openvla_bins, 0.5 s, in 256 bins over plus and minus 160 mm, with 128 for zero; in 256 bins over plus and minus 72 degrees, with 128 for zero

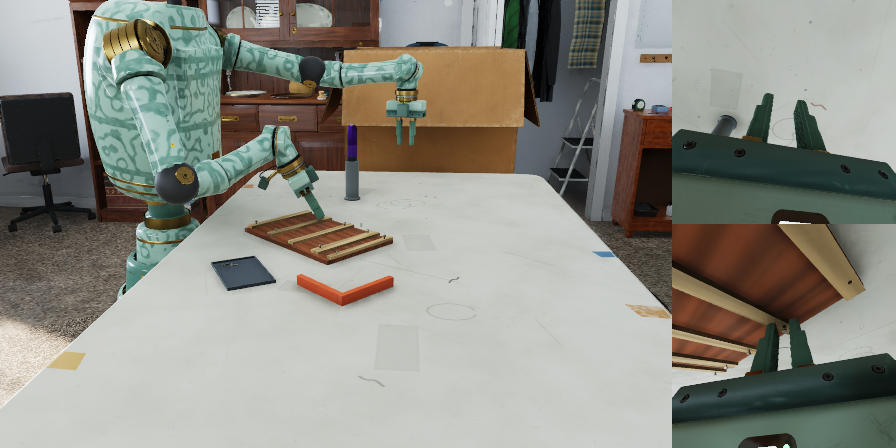R -44 -29 1507, 48 81 32, -13 -30 95, 14. L 212 -253 1809, 1 95 30, 92 10 -37, 26. Base. Camera 458, -1 -95 -30

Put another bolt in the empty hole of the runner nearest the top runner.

118 114 108 128 138 138 33 128 128 128 128 128 128 60 128 128 128
